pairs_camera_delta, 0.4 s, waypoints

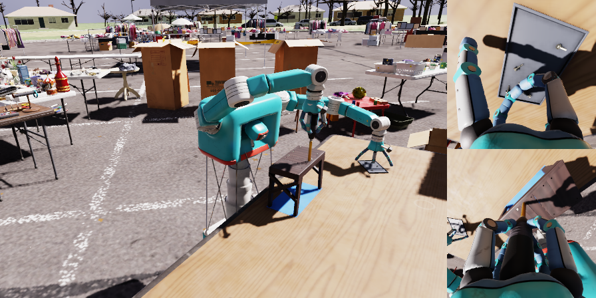R 349 -77 1218, 6 91 42, -81 -20 55, 28, tips 0 -20 122, 20 0 122, 0 21 122, -20 0 123. L 792 71 1637, 2 93 38, -47 34 -81, 0, tips 0 6 110, 84 0 117, 0 -5 110, -84 0 117. Base. Camera 722, -2 -93 -38

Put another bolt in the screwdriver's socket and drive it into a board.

R: position x=+0 y=+2 z=+1 rotation rx=-0.3 ry=-0.2 rz=+0.3 grip=-15 thumb thumb_x=+1 thumb_y=+23 thumb_z=-13 index index_x=-31 index_y=-1 index_z=-18 middle middle_x=+1 middle_y=-32 middle_z=-20 ring ring_x=+33 ring_y=-1 ring_z=-23 | L: position x=+0 y=-1 z=+0 rotation rx=+0.2 ry=+0.2 rz=+0.1 thumb thumb_x=+0 thumb_y=-2 thumb_z=-2 index index_x=+0 index_y=+0 index_z=+0 middle middle_x=+0 middle_y=+3 middle_z=-3 ring ring_x=+0 ring_y=+0 ring_z=+0 | base forward=+0 left=+0 turn_left=+0.0
